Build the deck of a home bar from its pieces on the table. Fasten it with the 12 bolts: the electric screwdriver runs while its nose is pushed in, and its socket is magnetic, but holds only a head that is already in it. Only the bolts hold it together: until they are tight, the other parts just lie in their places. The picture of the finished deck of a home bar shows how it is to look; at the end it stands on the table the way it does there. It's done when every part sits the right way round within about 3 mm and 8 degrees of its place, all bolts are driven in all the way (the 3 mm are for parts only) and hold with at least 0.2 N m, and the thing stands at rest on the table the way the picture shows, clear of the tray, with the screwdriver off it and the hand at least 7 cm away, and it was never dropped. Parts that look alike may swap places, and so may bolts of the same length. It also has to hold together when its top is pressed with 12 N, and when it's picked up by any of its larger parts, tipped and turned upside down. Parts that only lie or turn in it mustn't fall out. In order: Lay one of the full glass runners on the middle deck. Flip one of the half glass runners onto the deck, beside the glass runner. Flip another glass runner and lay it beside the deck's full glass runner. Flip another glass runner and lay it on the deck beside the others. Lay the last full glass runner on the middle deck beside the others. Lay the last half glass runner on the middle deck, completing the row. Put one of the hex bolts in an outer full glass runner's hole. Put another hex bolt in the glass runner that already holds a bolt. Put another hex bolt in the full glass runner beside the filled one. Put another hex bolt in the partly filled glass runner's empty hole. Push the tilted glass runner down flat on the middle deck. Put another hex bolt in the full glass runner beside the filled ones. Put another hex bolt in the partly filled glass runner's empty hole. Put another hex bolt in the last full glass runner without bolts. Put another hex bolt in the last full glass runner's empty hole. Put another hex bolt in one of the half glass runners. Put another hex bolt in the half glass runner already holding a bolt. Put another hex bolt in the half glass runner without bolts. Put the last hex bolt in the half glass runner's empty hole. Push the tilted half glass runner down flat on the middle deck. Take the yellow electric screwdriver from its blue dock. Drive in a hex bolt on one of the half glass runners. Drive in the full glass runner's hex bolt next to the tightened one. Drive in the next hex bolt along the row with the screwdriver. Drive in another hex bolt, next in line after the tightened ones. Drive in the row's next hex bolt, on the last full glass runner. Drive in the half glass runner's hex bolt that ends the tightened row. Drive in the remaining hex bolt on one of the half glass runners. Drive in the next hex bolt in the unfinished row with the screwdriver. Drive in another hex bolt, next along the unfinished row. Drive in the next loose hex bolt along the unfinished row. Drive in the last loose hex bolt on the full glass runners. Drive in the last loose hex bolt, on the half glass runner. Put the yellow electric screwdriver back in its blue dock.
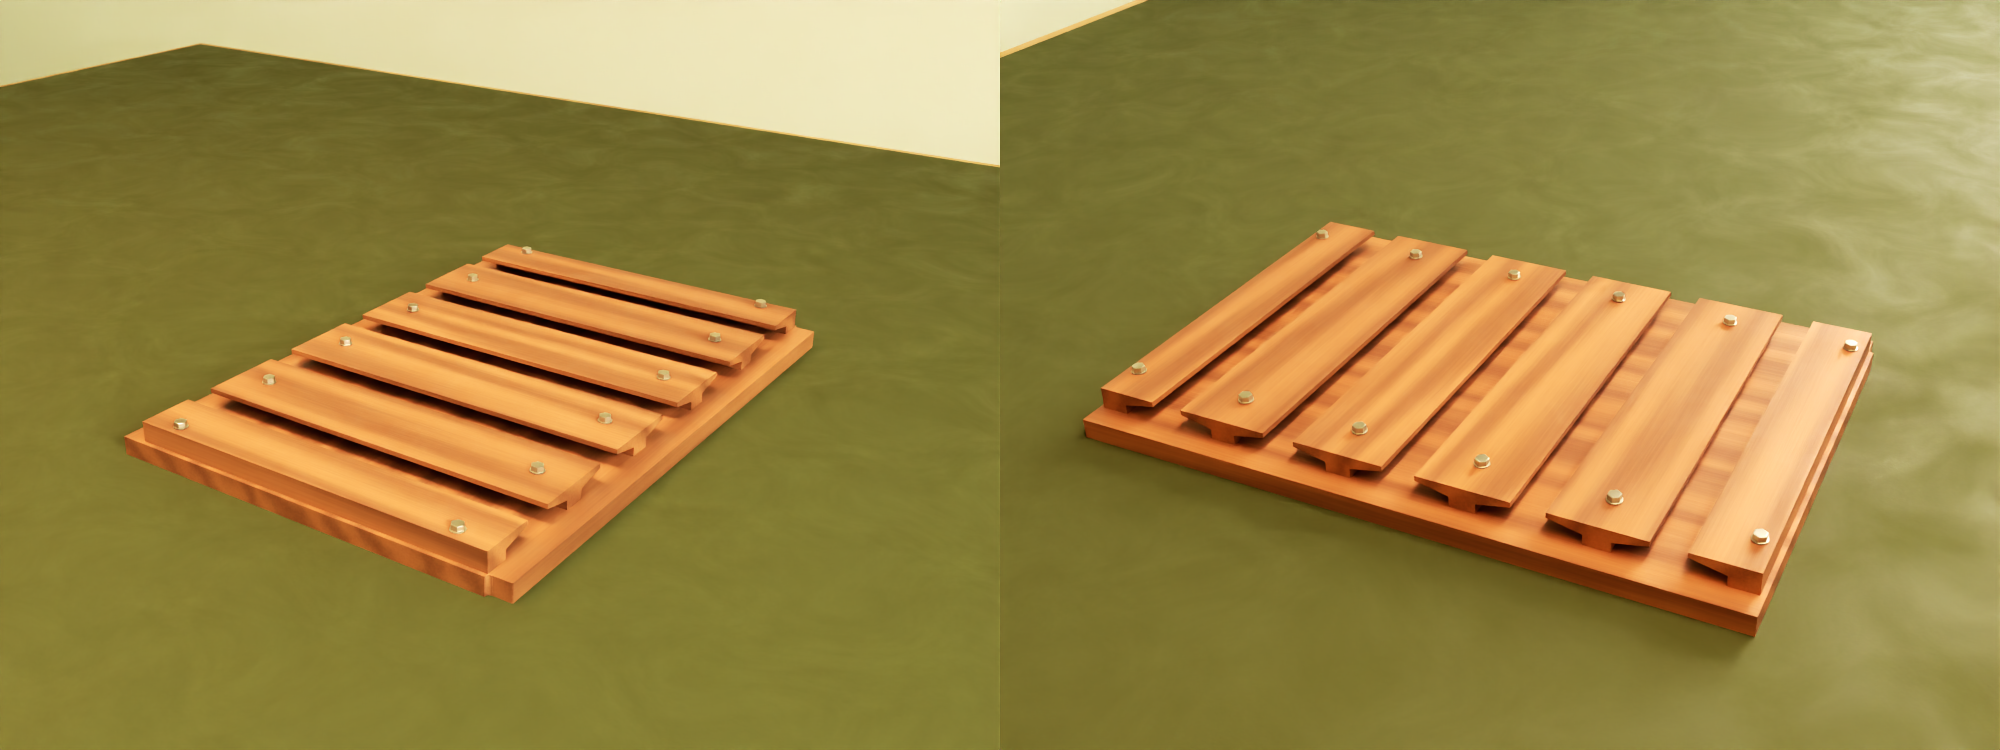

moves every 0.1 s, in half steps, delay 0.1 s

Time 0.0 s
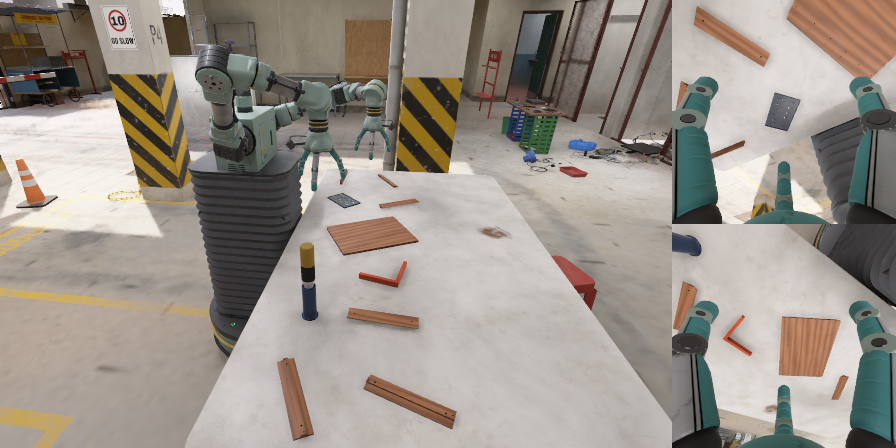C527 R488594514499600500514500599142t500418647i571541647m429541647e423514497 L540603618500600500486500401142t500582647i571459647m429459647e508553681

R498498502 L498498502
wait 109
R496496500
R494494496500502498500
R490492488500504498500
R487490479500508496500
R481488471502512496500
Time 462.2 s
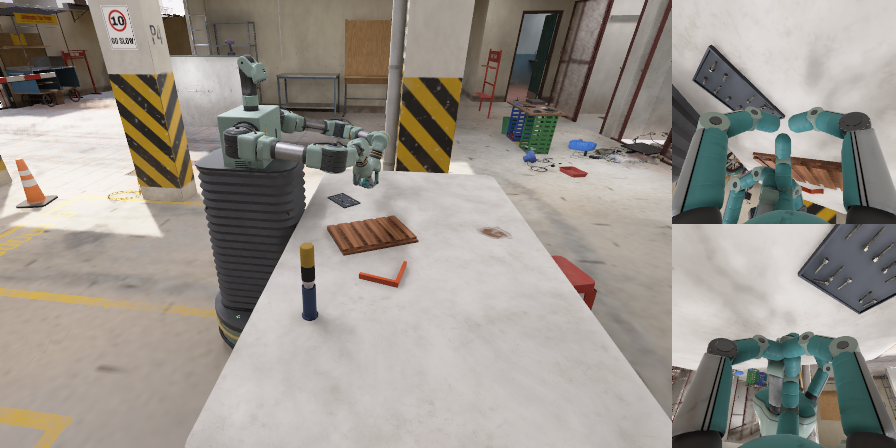C527 R537648639521585548437474574000t500494632i507501632m500509630e498588546 L537658651469591471584540537014t500514633i512493633m485490634e505602718

L507494514m504501499
Rm503490495 L507494516m504501499
L505496516m504501499
L505496516
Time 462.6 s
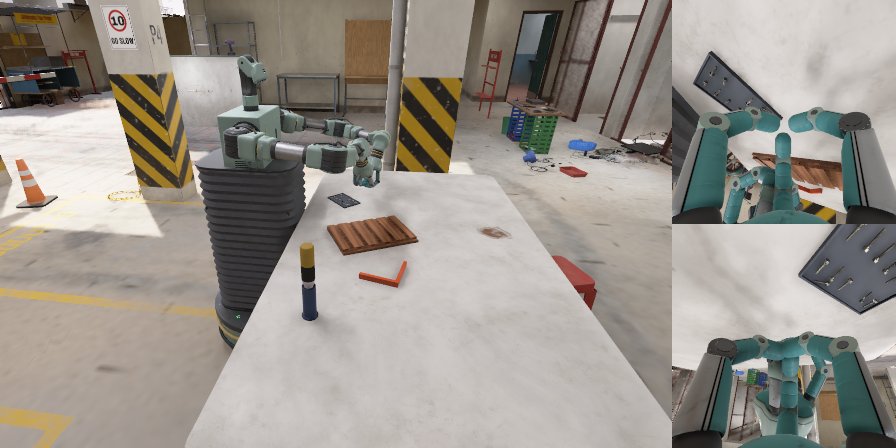C527 R537648638521585548438474574000t500494632i507500632m499508631e498588546 L538657653469591471584540536013t500514633i512493633m487492633e505601718

L503496514m502500500
Rt500506496 L505496514
L503496514m498501500
L503496514m498501500
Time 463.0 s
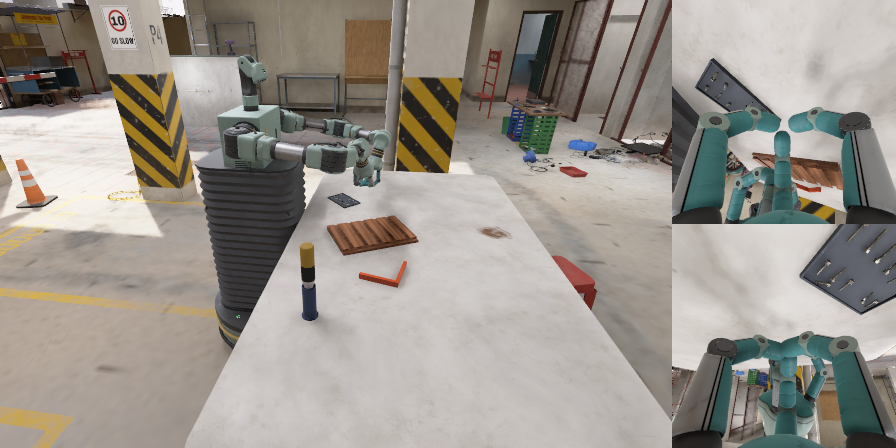C527 R537648638521585548438474574000t500494632i508500632m498506631e498589546 L539657656469590470584541536011t500514633i512493633m490492632e504601720

L503494514
L503494514
L501494514
L501494516
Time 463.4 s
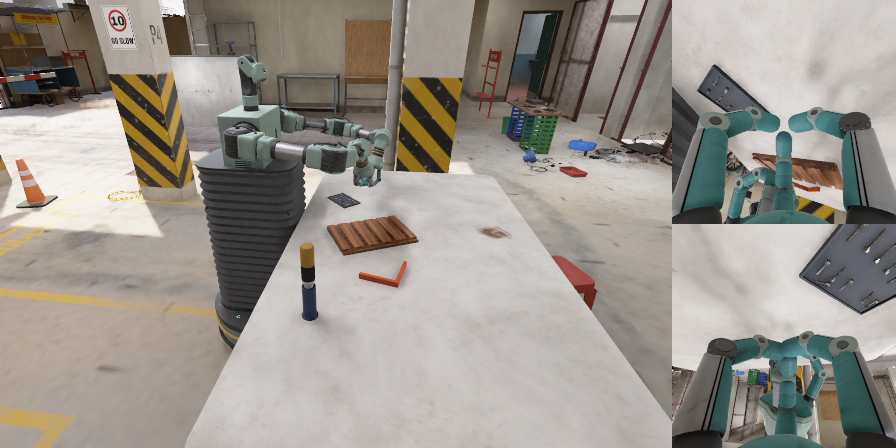C527 R537648638521585548438474574000t500494632i508500632m498506631e498589546 L540657658469590470584541536012t500514633i512493633m488493632e504600721

L501494516
L501494516
L501494514
L501494514
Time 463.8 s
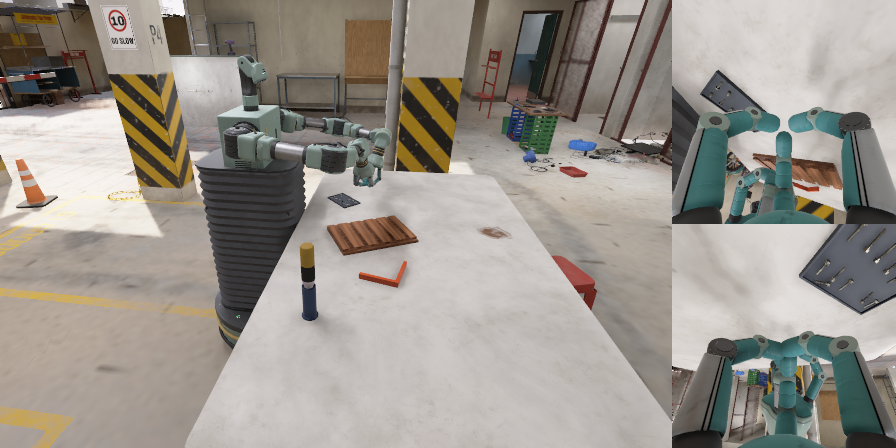C527 R537648638521585548438474574000t500494632i508500632m498506631e498589546 L541657661469590470584541536012t500514633i512493633m488493632e503600722

L503494514
L503494514
L503494514
L502496512
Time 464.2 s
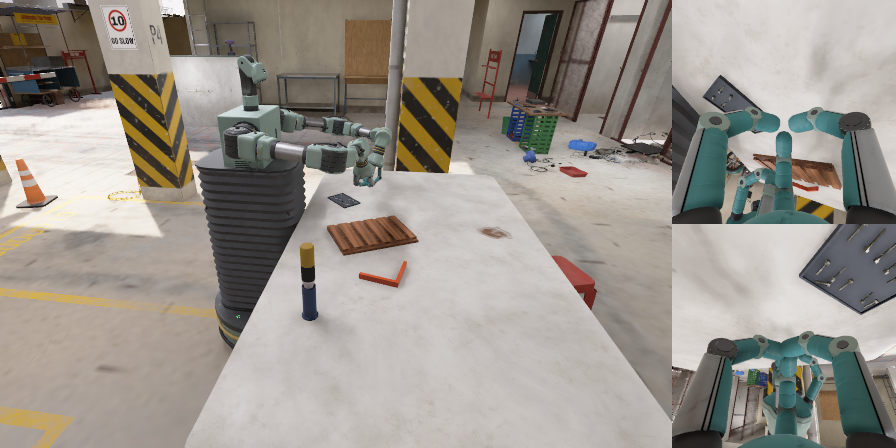C527 R537648638521585548438474574000t500494632i508500632m498506631e498589546 L542656663469590470584541536012t500514633i512493633m488493632e503599723

L500496510
hold
L498496502
hold
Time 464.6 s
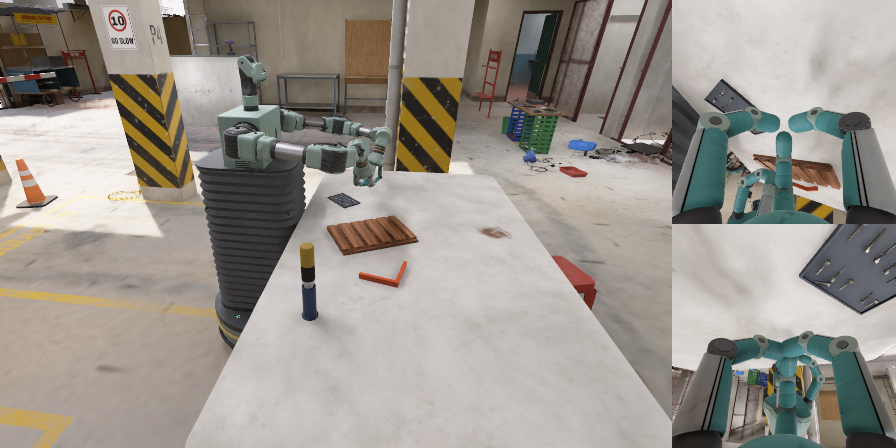C527 R537648638521585548438474574000t500494632i508500632m498506631e498589546 L542656665469590470584541536012t500514633i512493633m488493632e502599723

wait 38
Rt500505497i492499496m502493497
R496494496i490499495m504493496
R494488494t500506496i490498494m505494495
R493480486t500503497i493499496m502496497
R491472478t500499499i498502499m497499500
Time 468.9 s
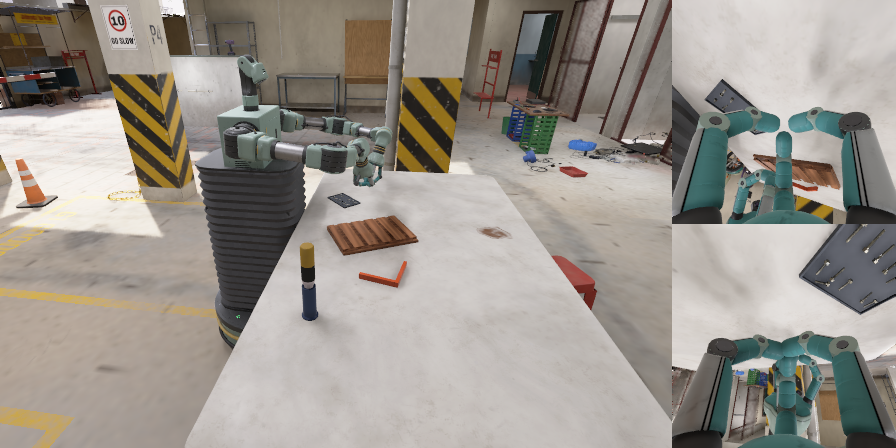C527 R537648638521585548438474574000t500493632i508500632m498506631e497588545 L542656665469590470584541536012t500514633i512493633m488493632e502598723

R486466457t500492500i505506500m491502501
R482462435t500496501i502505501m493501502
R477460409t500494501i504506501m492501502
R476458387
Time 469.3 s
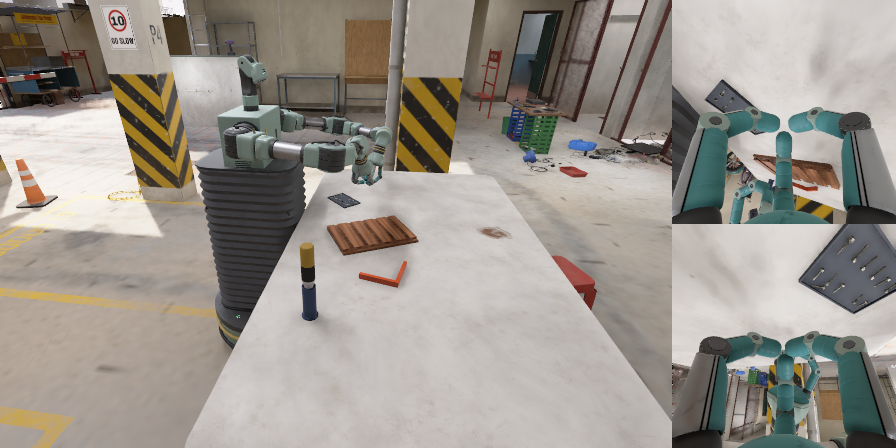C527 R535643632522585548438474574007t500488633i511505632m491507632e496586540 L542656665469590470584541536012t500514633i512493633m488493632e502598723

R473458371i502502500e446472388
R471460363
R473462367
R475468381
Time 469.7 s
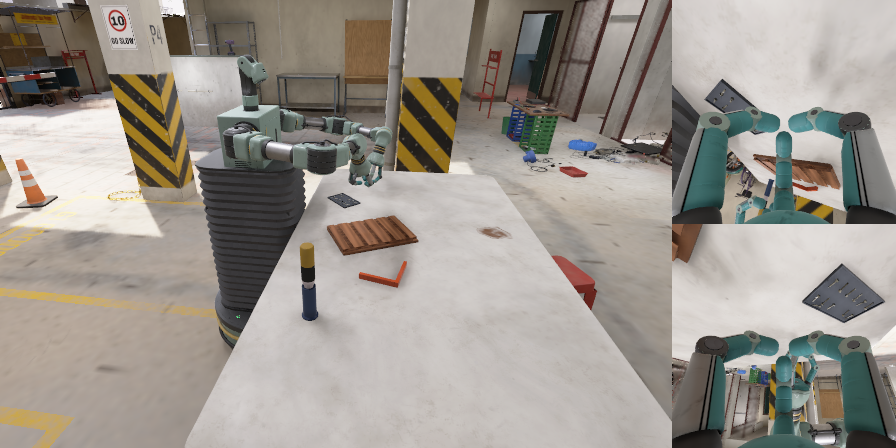C527 R532637613522585548438474574013t500485633i513507633m487507633e489582524 L542656665469590470584541536012t500514633i512493633m488493632e502598723

R480476407
R485482433
R489490462
hold
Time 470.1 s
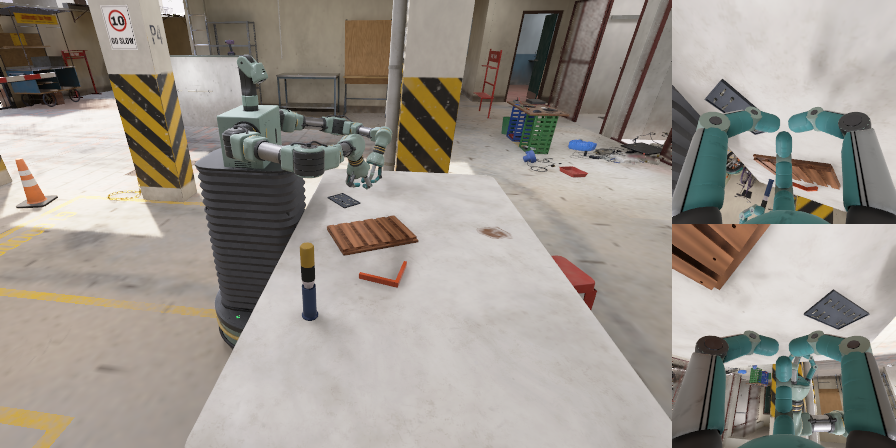C527 R529634599522585548438474574014t500485633i513507633m487507633e480579511 L542656665469590470584540536012t500514633i512493633m488493632e502599723

hold
hold
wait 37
L496498498500502500500
L490498494500510496500
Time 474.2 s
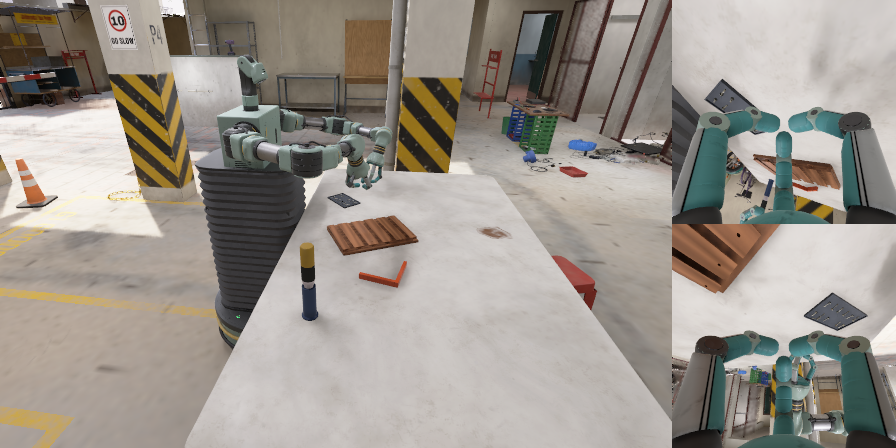C527 R529634597521585548438474574014t500485633i513507633m487507633e478579510 L542656665469590470584540536012t500514633i512493633m488493632e502598723

L478498487498522494500
L461498476498542488500
L443500468499560482500
L426500455497582476500
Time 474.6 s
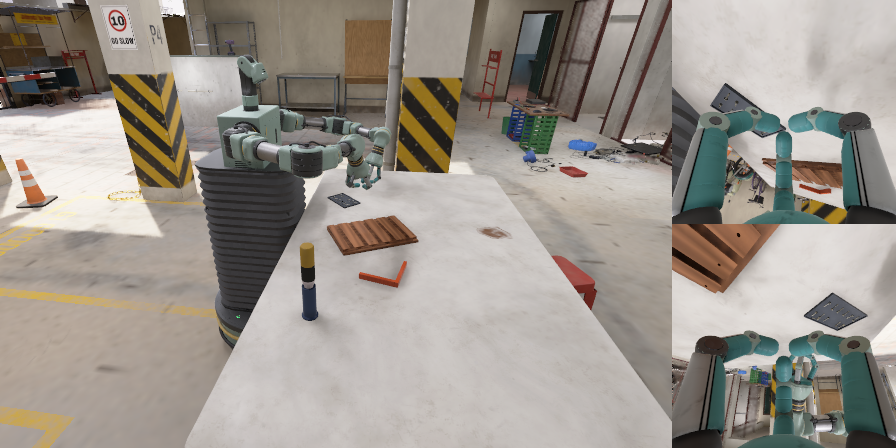C527 R529634597521585548438474574014t500485633i513507633m487507633e478579510 L539656663469591473589538525012t500514633i512493633m488493632e502598723

L414502447497598470500
L402504442497610468500
L396506440497616466500
L396506440497618466500
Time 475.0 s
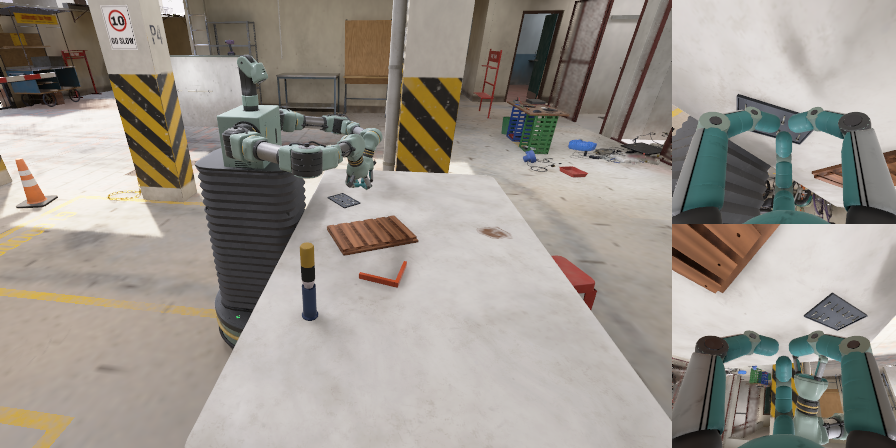C527 R529634597521585548438474574014t500485633i513507633m487507633e478579510 L527657655474596487595523478012t500514633i512493633m488493632e503597722

L396508440495618468500
L398508442495614468500
L400510444497608470500
L412512453497594474500
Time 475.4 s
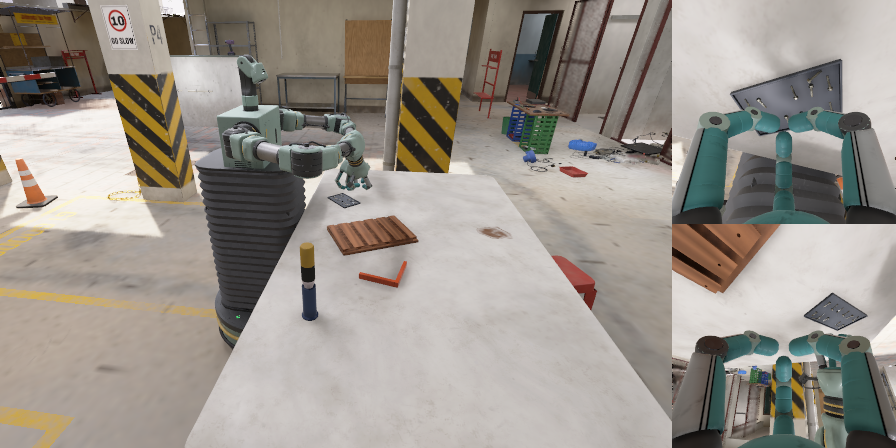C527 R529634597521585548438474574014t500485633i513507633m487507633e478579510 L512659647487599498567507426012t500514633i512493633m488493632e506594718

L427518459497578478500
L449526472499554484500
L467534483498534490500
L482536491498518496500
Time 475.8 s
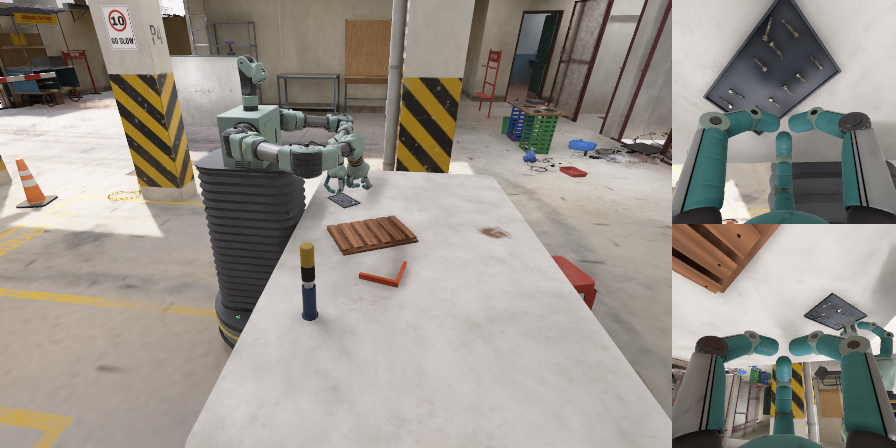C527 R529634597521585548438474574014t500485633i513507633m487507633e478579510 L502662640499600500533501405012t500514633i512493633m488493632e510594710

L490532498
L494526500
L496518500
hold
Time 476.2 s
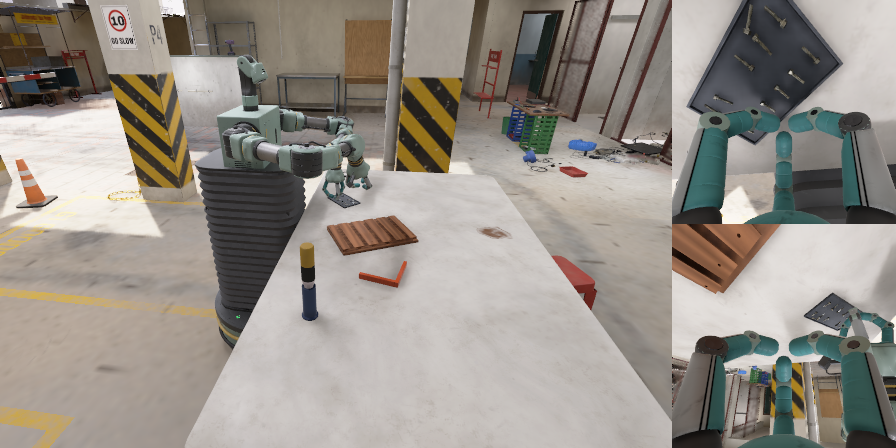C527 R529634597521585548438474574014t500485633i513507633m487507633e478579510 L500667640499600499527500404012t500514633i512493633m488493632e510597709

hold
hold
hold
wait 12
L510498500502514500500
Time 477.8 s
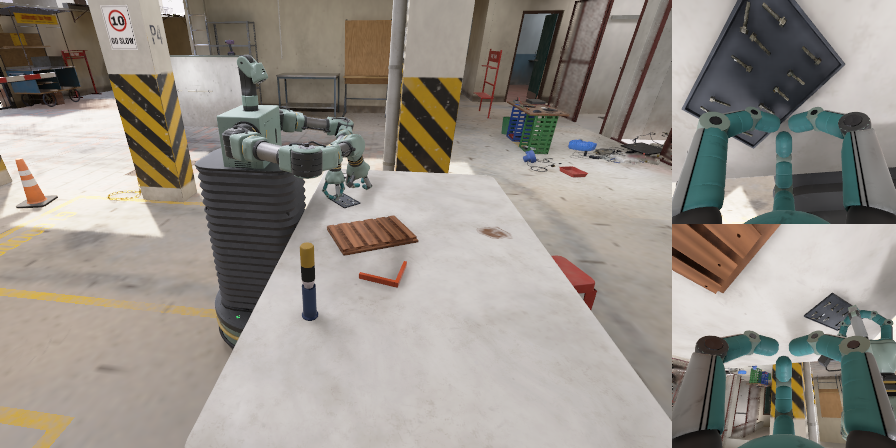C527 R529634597521585548438474574014t500485633i513507633m487507633e478579510 L500668640499600499527499404012t500514633i512493633m488493632e510598708

L526500501506534500500
L542502500508554500500
L552504498510566500500
L546506498508558500500
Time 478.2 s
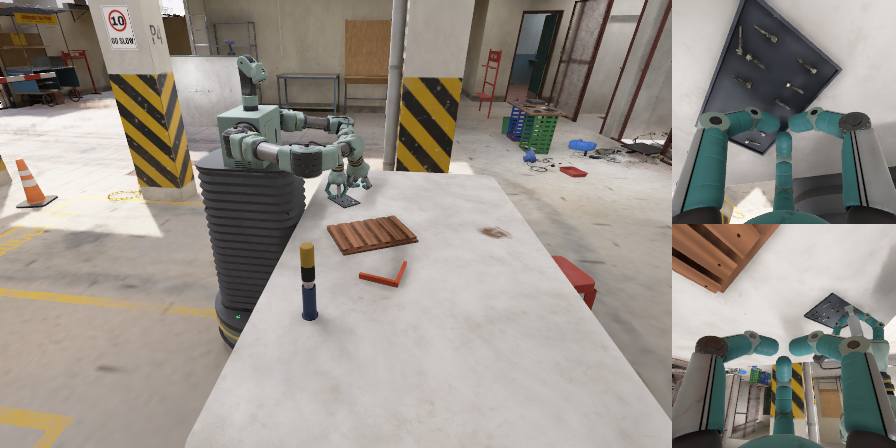C527 R529634597521585548438474574014t500485633i513507633m487507633e478579510 L504669640499600502511502401012t500514633i512493633m488493632e510596707

L528512499
L512514500502520500500
L502514502
L500510500
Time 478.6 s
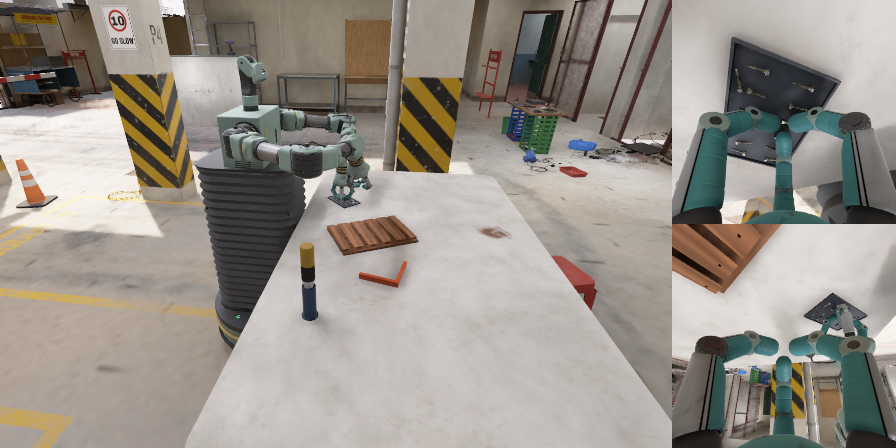C527 R529634597521585548438474574014t500485633i513507633m487507633e478579510 L509671639500600505490505401012t500514633i512493633m488493632e512592704

L498508500t500499500i499500500
L498504500500498500500t500498499i498501499m502501499
L498502500500496500500t500496498i495502497m504503497
Li495503497m505503497
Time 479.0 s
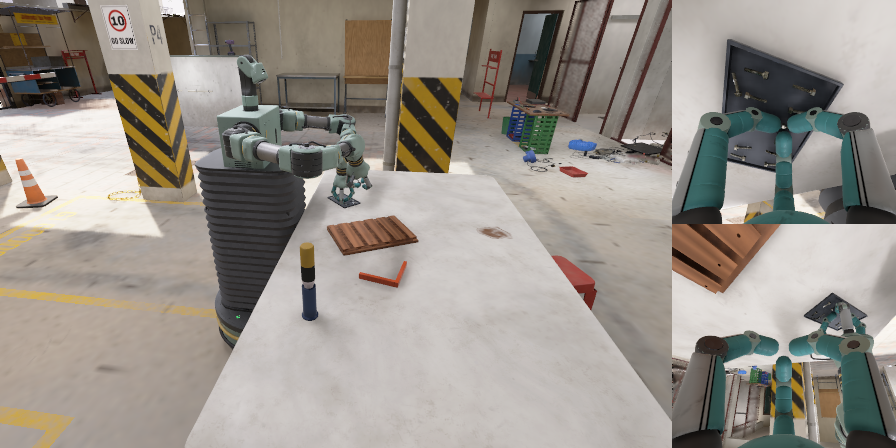C527 R529634597521585548438474574014t500485633i513507633m487507633e478579510 L509672639500600505489505401009t500513632i511494632m489494632e512593704

L498498500500500500500t500497498i496502497
Lt500498499i497502499m503502499
L498498500500500500500m502501500
Lm503501499
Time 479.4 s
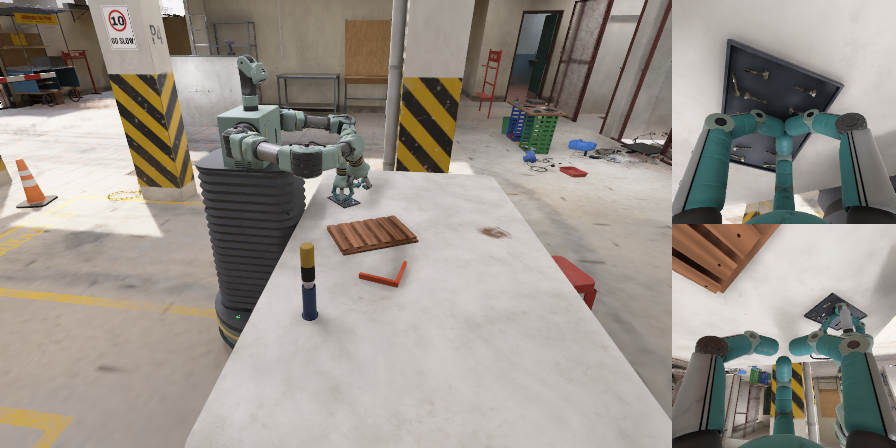C527 R529634597521585548438474574014t500485633i513507633m487507633e478579510 L509672639500600505490505401002t500510631i507496630m492496630e512594704

L498498500500500500500t500498499i497501499m503502498
L498494500500502500500
L498490500
L498484500
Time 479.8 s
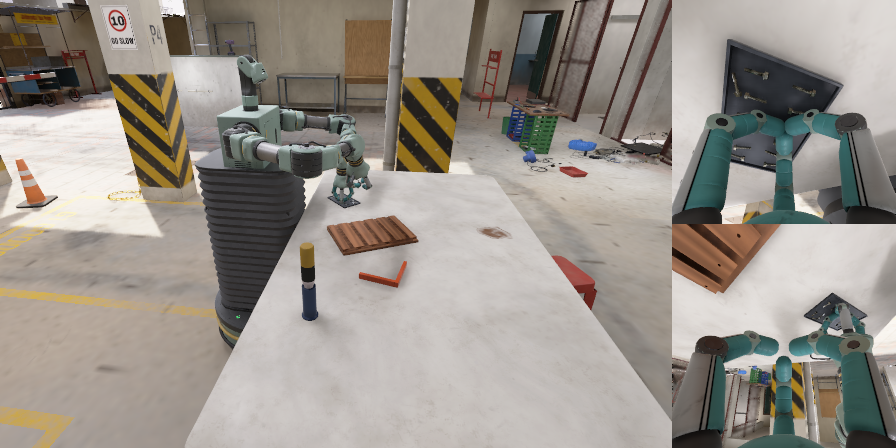C527 R529634597521585548438474574014t500485633i513507633m487507633e478579510 L509672639500600505490505401002t500510631i507496630m492496631e512594704

L498478500m504502498
L498480502
hold
hold
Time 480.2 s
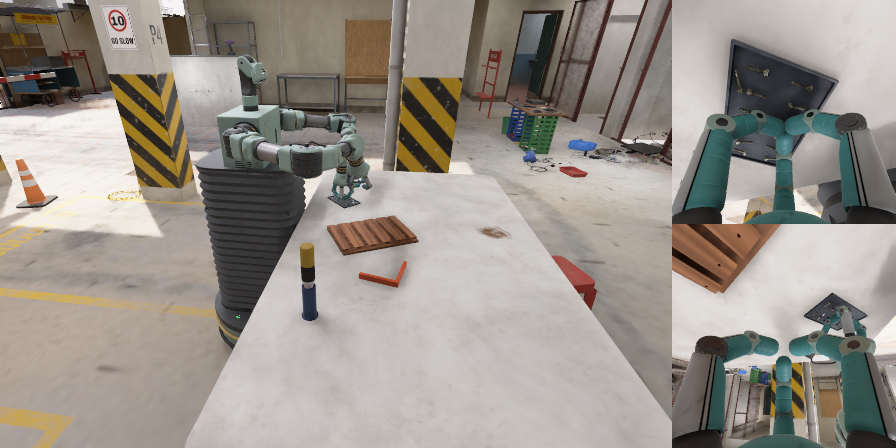C527 R529634597521585548438474574014t500485633i513507633m487507633e478579510 L509669639500600505489505401002t500510631i507496630m493496631e512592704

Lt500497499m503502497
L498496500
Li498502499
Lm504502497
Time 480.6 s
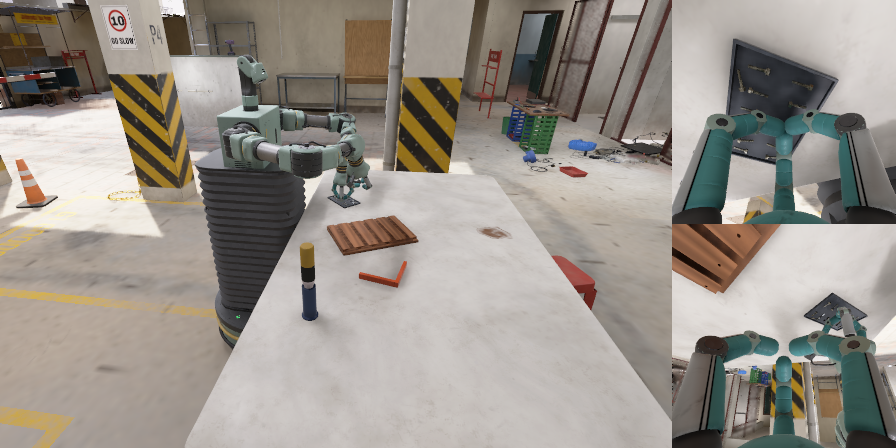C527 R529634597521585548438474574014t500485633i513507633m487507633e478579510 L509669639500600505489505401001t500510632i507496631m493496631e512592704

hold
hold
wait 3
Lm504503496
hold
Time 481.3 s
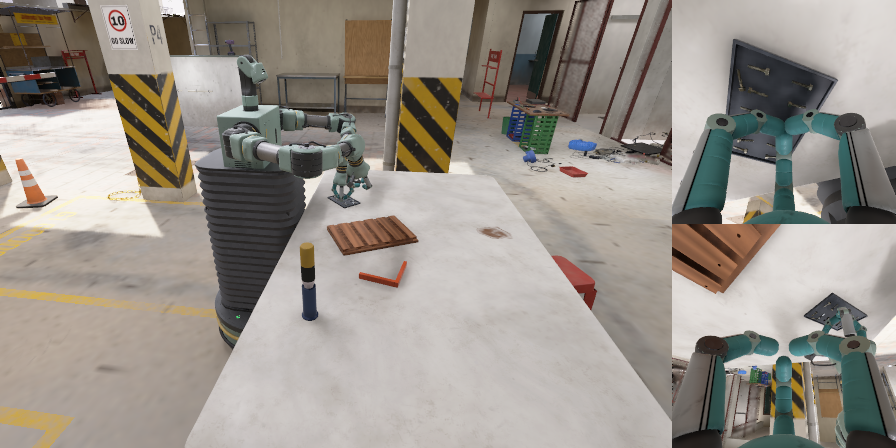C527 R529634597521585548438474574014t500485633i513507633m487507633e478579510 L509669639500600505489505401001t500510632i507496631m493496631e512591704

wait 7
Li498501499
hold
hold
hold
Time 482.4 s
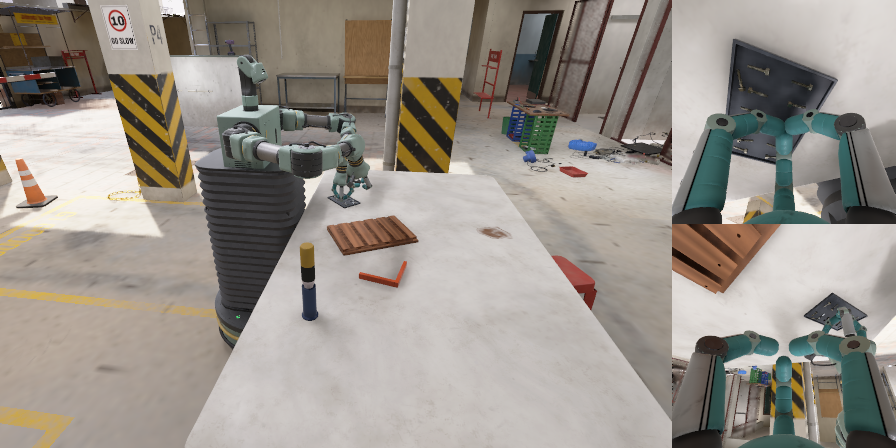C527 R529634597521585548438474574014t500485633i513507633m487507633e478579510 L509669639500600505489505401001t500510632i507496631m493496631e512591704

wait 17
L506494504500498500500
L514490509500496500500m504503495
L533486517500486498500
L551482526500476498500
L577484537500462500500i499501500
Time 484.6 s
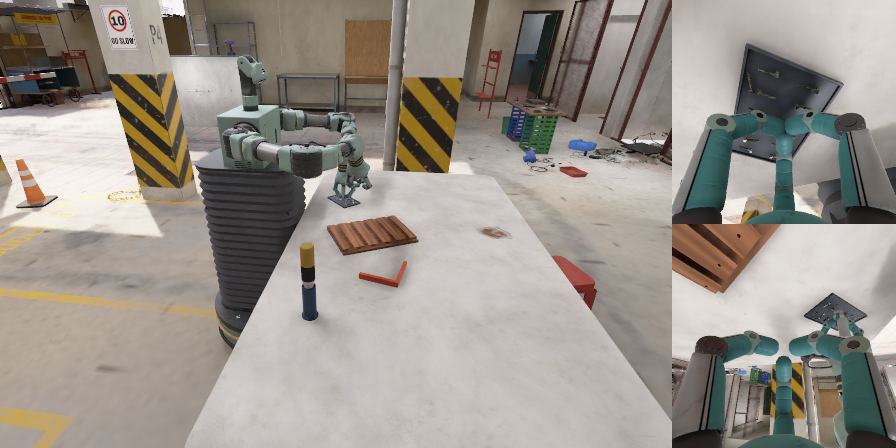C527 R529634597521585548438474574014t500485633i513507633m487507633e478579510 L512668640500600505492505400002t500510632i507496631m492496631e512591705

L598486546500450500500
L608492550500442500500
L610500550500440498500
L592510544500448498500
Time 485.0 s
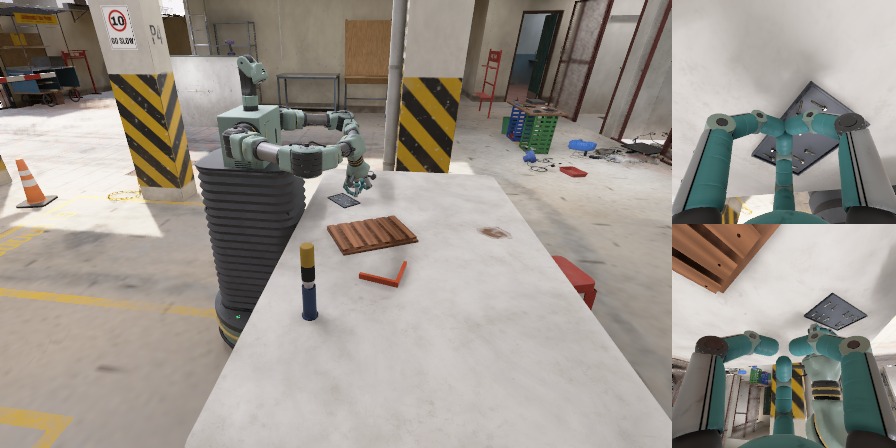C527 R529634597521585548438474574014t500485633i513507633m487507633e478579510 L526666647498600505518505402002t500510632i507496631m492496631e510589710

L571520535500458498500
L545524524500472500500
L526526513
L512522506
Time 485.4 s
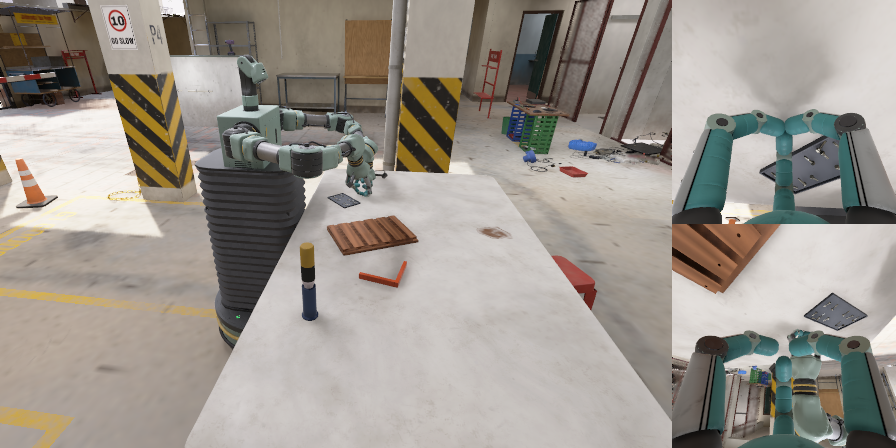C527 R529634597521585548438474574014t500485633i513507633m487507633e478579510 L537669652497600505539505408002t500510632i507496631m492496631e510591711

L504516504t500498499m504503496
L500508502t500499499m502501498
Lt500501500i501500500m499500500
Lt500502500i502499500m498499500
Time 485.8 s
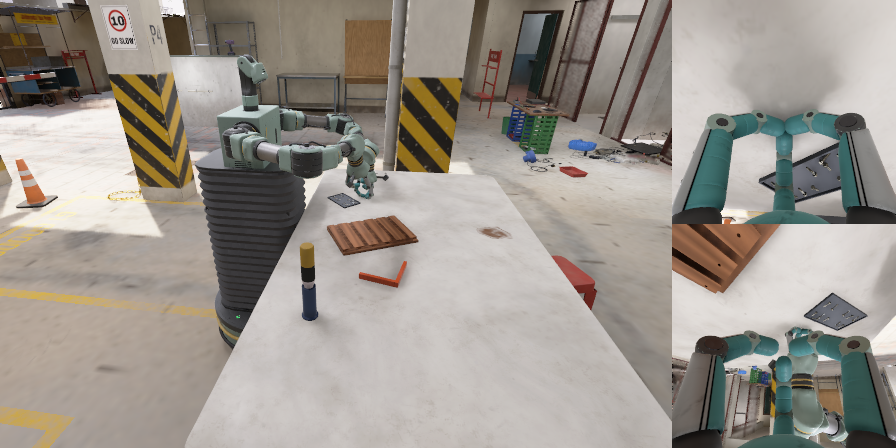C527 R529634597521585548438474574014t500485633i513507633m487507633e478579510 L538672653497600505540505409002t500510632i507496631m492496631e509593711

L496496502t500503500i503498500
L496492500i503498501m497498501
L496490500498502500500t500502500i503498501
L496488502496520500500i503499501m498498501
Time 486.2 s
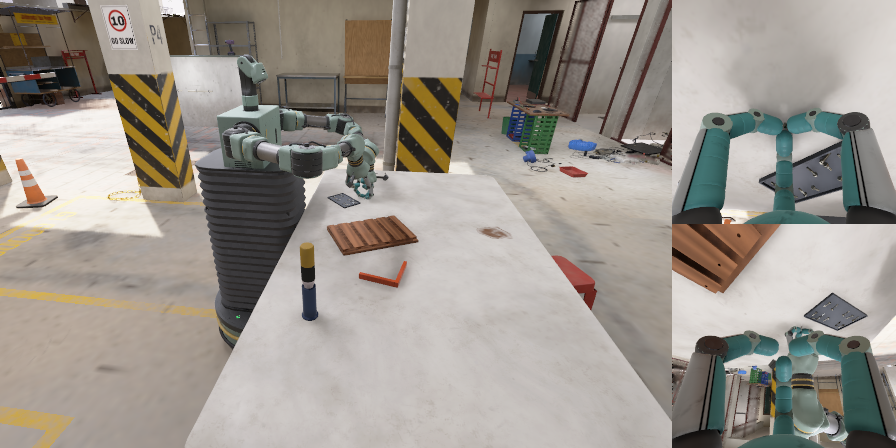C527 R529634597521585548438474574014t500485633i513507633m487507633e478579510 L538672653497600505540505409008t500513632i509495631m490495631e509593711

L494488506492542500500t500501501i502499501
L490488512486572499500m499499501
L485490515482598501500
L481492519478614501500
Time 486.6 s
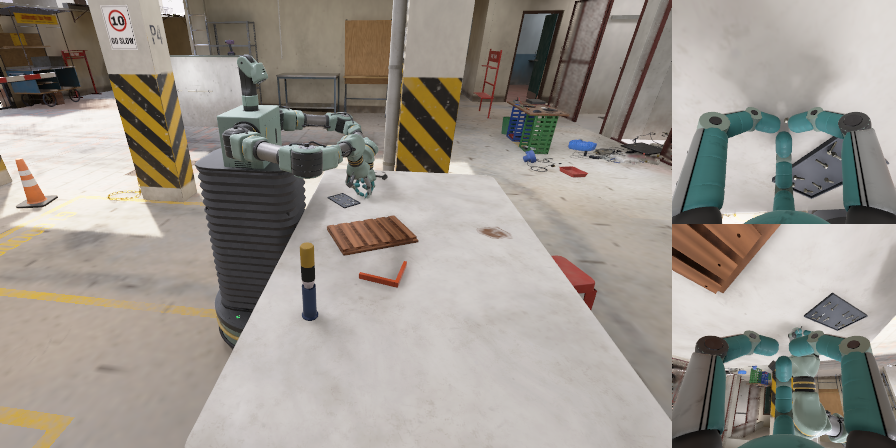C527 R529634597521585548438474574014t500485633i513507633m487507633e478579510 L537671653498600501519501402011t500514633i512494632m489493632e509592713

L481494521476622501500
L483494519478610501500
L487494516482592501500
L490494510488562502500
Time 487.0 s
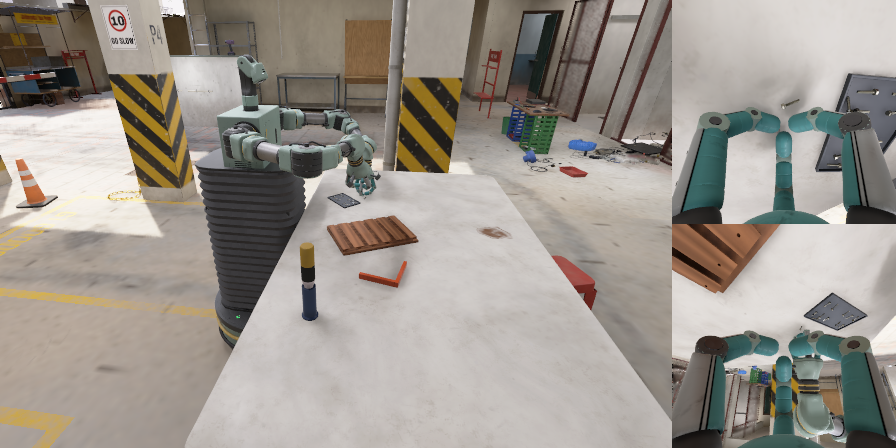C527 R529634597521585548438474574014t500485633i513507633m487507633e478579510 L535670656495599491460490409011t500514633i512493632m488493632e506590720

L494496506494536500500
hold
hold
hold
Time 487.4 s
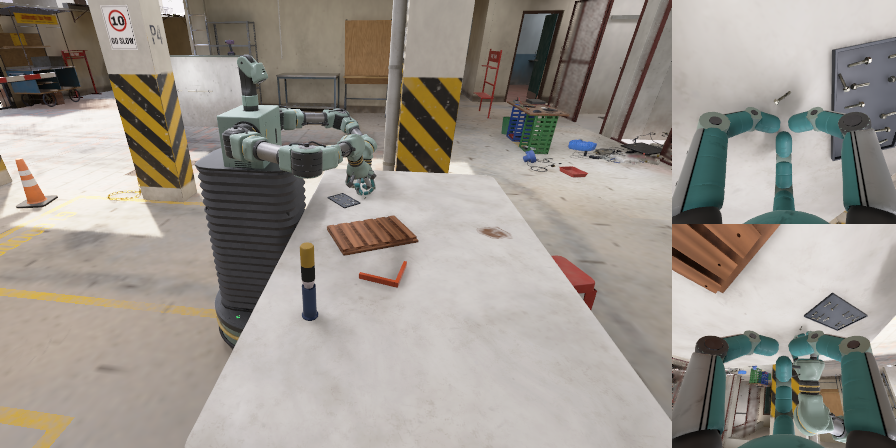C527 R529634597521585548438474574014t500485633i513507633m487507633e478579510 L534670657493599489442486420011t500514633i512493632m488493632e505589722

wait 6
L498498494500498500500
L501498476500494500500
L504498458500488502500
L504502446500486502500
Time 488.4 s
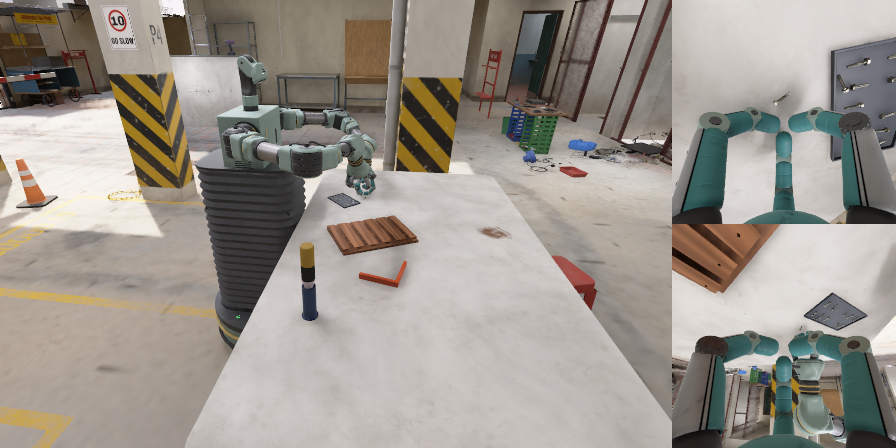C527 R529634597521585548438474574014t500485633i513507633m487507633e478579510 L534670656493599489442486420011t500514633i512493632m488493632e505589721

L504506450500484500500
L501510464
L501512480
L500510494
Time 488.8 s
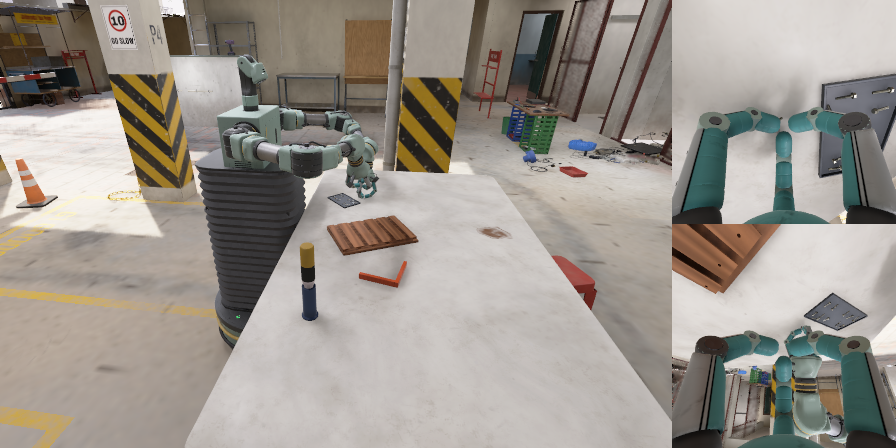C527 R529634597521585548438474574014t500485633i513507633m487507633e478579510 L535671649493599488448486416011t500514633i512493632m488493632e508591716

L500508498
L498506500
L498504500
hold
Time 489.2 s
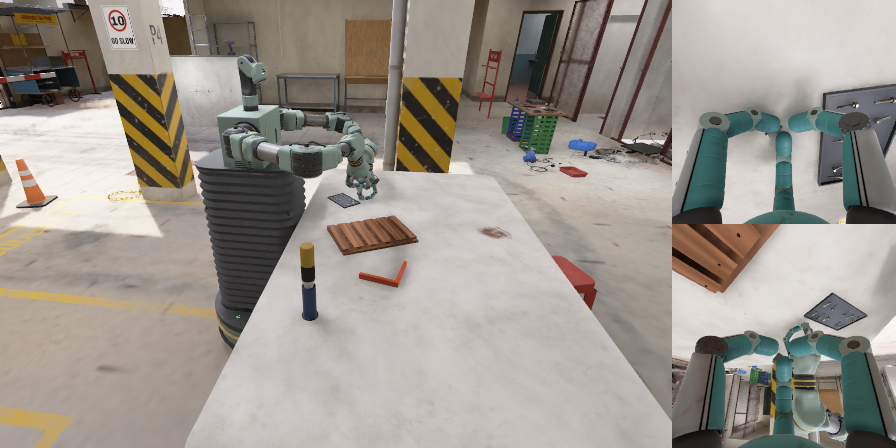C527 R529634597521585548438474574014t500485633i513507633m487507633e478579510 L535672648493599488449486415011t500514633i512493632m488493632e508592715

Lt500499499m501501500
L498500500500498500500t500497498i497502498m503502498
Lt500495497i495503497m505503497
Lt500495497i494503496m506503496
L498498500500500500500t500498499i497502498m503502498
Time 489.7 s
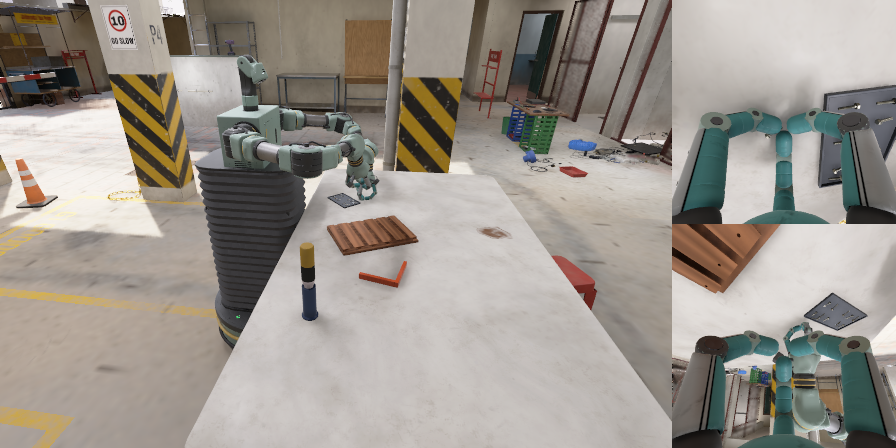C527 R529634597521585548438474574014t500485633i513507633m487507633e478579510 L535673648493599488450486415006t500511631i509495631m491495631e508593715

Lt500498500i498501499m502501499
L498498500500498500500t500500501i499500500m501500500
hold
L498498500t500499500i498500500m502501500
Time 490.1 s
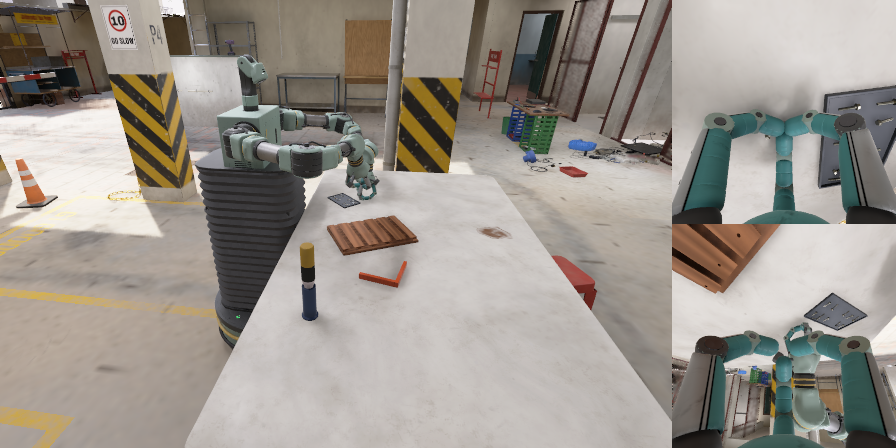C527 R529634597521585548438474574014t500485633i513507633m487507633e478579510 L535673648493599488450486415001t500509630i508496630m493496630e508593714

Li498501500
hold
hold
Li497501499m502501499
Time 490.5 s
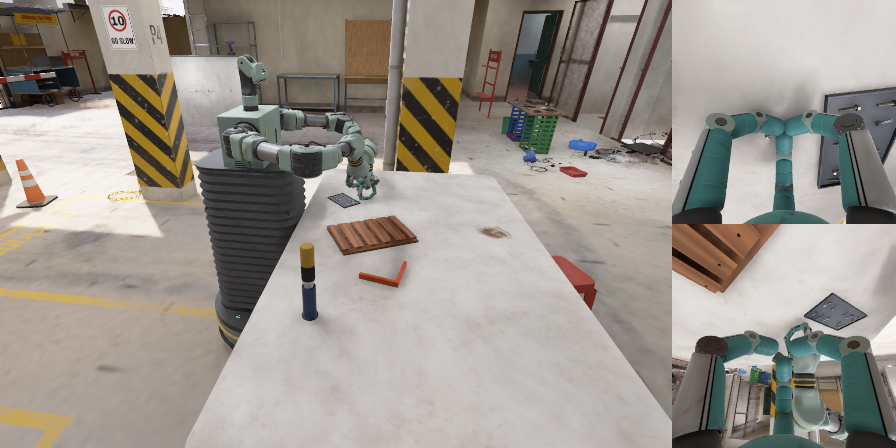C527 R529634597521585548438474574014t500485633i513507633m487507633e478579510 L535673648493599488451486414001t500509631i507496631m493496631e508593715

Lt500498500
hold
Lm503501499
Lt500498499
Lm503502499
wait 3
Li496501498
hold
L498496500
L498486500m503502498
